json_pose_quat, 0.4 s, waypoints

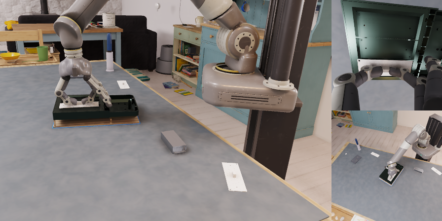R 608 59 73, -6 -2 -100, -94 -33 6, 14, tips 0 -22 157, 30 104 172, 0 15 160, -30 104 172. Base. Camera 199 1090 490, 8 -92 -37, -99 -10 5
{"arm": {"position": [0.608, 0.059, 0.073], "rotation": [0.025, 0.814, -0.580, -0.019], "gripper": 0.014, "thumb": [0.000, -0.022, 0.157], "index": [0.030, 0.104, 0.172], "middle": [0.000, 0.015, 0.160], "ring": [-0.030, 0.104, 0.172]}, "base": [0.000, 0.000, 0.000]}

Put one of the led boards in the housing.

{"arm": {"position": [0.607, 0.059, 0.072], "rotation": [0.024, 0.814, -0.579, -0.016], "gripper": 0.000, "thumb": [0.000, -0.019, 0.156], "middle": [0.000, 0.011, 0.159], "ring": [-0.030, 0.105, 0.171]}}
